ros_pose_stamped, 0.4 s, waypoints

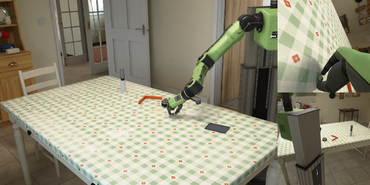R 309 -621 18, -49 -16 -86, 32 -95 0, 9, tips 15 29 125, 15 64 126, 6 43 74, -10 40 66. Base. Camera 1901 -617 686, -94 -12 -32, -11 99 -5
pose: {position: {x: 0.3092, y: -0.6206, z: 0.0176}, orientation: {x: 0.952, y: 0.154, z: -0.263, w: 0.043}}
gripper: {position: 0.0091}
thumb: {thumb_x: 0.0154, thumb_y: 0.0293, thumb_z: 0.1246}
index: {index_x: 0.0155, index_y: 0.0637, index_z: 0.1257}
middle: {middle_x: 0.0061, middle_y: 0.0431, middle_z: 0.0741}
ring: {ring_x: -0.0101, ring_y: 0.0404, ring_z: 0.0655}
base: {forward: 0.0000, left: 0.0000, turn_left: 0.000}

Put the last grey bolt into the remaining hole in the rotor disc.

pose: {position: {x: 0.3094, y: -0.6210, z: 0.0124}, orientation: {x: 0.952, y: 0.155, z: -0.259, w: 0.043}}
gripper: {position: 0.0092}
thumb: {thumb_x: 0.0155, thumb_y: 0.0293, thumb_z: 0.1245}
index: {index_x: 0.0153, index_y: 0.0639, index_z: 0.1257}
middle: {middle_x: 0.0058, middle_y: 0.0433, middle_z: 0.0736}
ring: {ring_x: -0.0101, ring_y: 0.0404, ring_z: 0.0656}
base: {forward: 0.0001, left: 0.0000, turn_left: 0.000}
